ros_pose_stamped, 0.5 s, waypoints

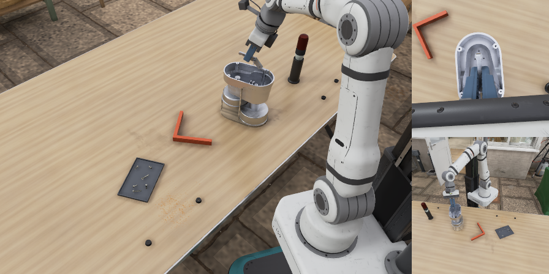R 113 -519 1005, 24 -22 -94, -65 -76 1, 5. Base. Camera 508 372 1679, -19 -65 -74, -96 27 1
pose: {position: {x: 0.1133, y: -0.5190, z: 1.0053}, orientation: {x: 0.924, y: -0.343, z: 0.155, w: 0.063}}
gripper: {position: 0.0049}
base: {forward: 0.0000, left: 0.0000, turn_left: 0.000}

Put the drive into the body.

pose: {position: {x: 0.1160, y: -0.5164, z: 0.9705}, orientation: {x: 0.924, y: -0.344, z: 0.159, w: 0.058}}
gripper: {position: 0.0000}
